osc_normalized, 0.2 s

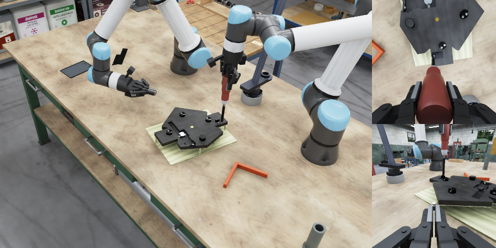R 418 -246 99, -50 86 -9, 86 51 0, 2. L 288 72 262, 3 -3 -100, -37 -93 2, 36. Camera 1241 849 1063, -53 -55 -64, -74 67 4

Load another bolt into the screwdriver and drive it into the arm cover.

[0.000, 0.000, 0.000, 0.000, 0.000, 0.000, 1.00, 0.002, -0.006, -0.016, 0.000, 0.000, 0.000, 0.38]
